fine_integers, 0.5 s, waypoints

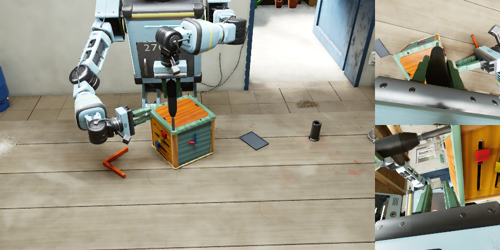R 512 -62 243, -52 85 1, -1 1 -100, 24. L 561 35 356, 1 0 -100, 0 -100 0, 34. Base. Camera 1756 80 1049, -82 1 -57, 2 100 -2
51157,-6200,24265,-15178,-4288,4352,2390,56142,3499,35598,-31410,-23,-182,3447,0,0,0

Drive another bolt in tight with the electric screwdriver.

51232,-6191,24233,-15177,-4286,4360,2390,56188,3502,34997,-31406,1,-129,2415,7,8,-1
